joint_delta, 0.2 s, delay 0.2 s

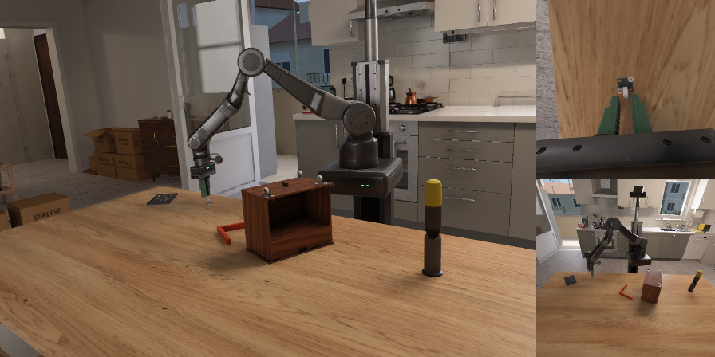R joints 67 65 66 0 49 24, 237 -586 42, 0 0 -100, 100 -1 0, 14. Torso joints 495. Base. Camera 1688 466 503, -86 -45 -23, -45 89 -7

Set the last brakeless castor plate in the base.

R500509501500489500500
